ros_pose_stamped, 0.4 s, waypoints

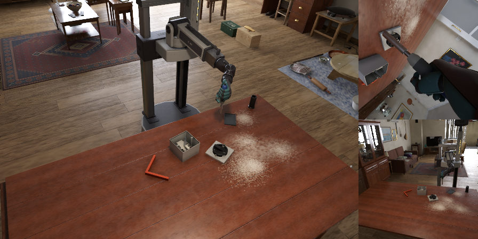R 719 -115 1029, 11 -98 -14, 97 13 -20, 0, tips 35 65 102, 19 34 77, 5 28 74, -8 26 68, -20 28 65. Base. Camera 1667 -894 1919, -65 38 -66, 47 88 3
pose: {position: {x: 0.7190, y: -0.1151, z: 1.0291}, orientation: {x: 0.443, y: 0.610, z: -0.486, w: 0.441}}
gripper: {position: 0.0000}
thumb: {thumb_x: 0.0345, thumb_y: 0.0653, thumb_z: 0.1023}
index: {index_x: 0.0188, index_y: 0.0337, index_z: 0.0770}
middle: {middle_x: 0.0052, middle_y: 0.0285, middle_z: 0.0741}
ring: {ring_x: -0.0085, ring_y: 0.0262, ring_z: 0.0685}
little: {little_x: -0.0200, little_y: 0.0279, little_z: 0.0654}
base: {forward: 0.0000, left: 0.0000, turn_left: 0.000}

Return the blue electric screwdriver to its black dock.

pose: {position: {x: 0.6994, y: -0.0189, z: 1.0282}, orientation: {x: 0.436, y: 0.616, z: -0.479, w: 0.447}}
thumb: {thumb_x: 0.0326, thumb_y: 0.0681, thumb_z: 0.1007}
index: {index_x: 0.0192, index_y: 0.0321, index_z: 0.0746}
middle: {middle_x: 0.0053, middle_y: 0.0281, middle_z: 0.0748}
ring: {ring_x: -0.0087, ring_y: 0.0262, ring_z: 0.0682}
little: {little_x: -0.0182, little_y: 0.0298, little_z: 0.0523}
base: {forward: -0.0001, left: 0.0006, turn_left: 0.000}
